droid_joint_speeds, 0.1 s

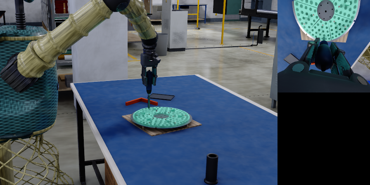R joints 131 16 53 106 -54 -61 -32, 662 51 180, 0 2 -100, -99 -15 -1, 34. Torso joints 513. Base. Camera 370 -1765 646, 12 95 -27, 99 -13 0

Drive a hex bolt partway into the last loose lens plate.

[0.00, 0.00, 0.00, 0.00, 0.00, 0.00, 0.00, 0.79, 0.000, 0.000, 0.000, 0.00]
